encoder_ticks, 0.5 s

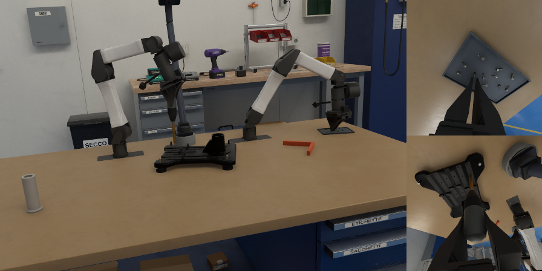R joints 66 -11 90 79 90 0, 160 -72 987, 15 35 -92, -92 40 0, 37. L joints -75 32 86 59 86 -64, 136 689 780, 9 3 -100, -20 98 1, 7. Camera 1686 -300 1251, -94 22 -26, 24 97 -6
2803,1918,3077,2943,3072,2047,37,1193,2408,3032,2719,3023,1323,7

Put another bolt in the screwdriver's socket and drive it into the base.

2803,1918,3096,2927,3072,2047,27,1193,2402,3053,2697,3023,1323,7
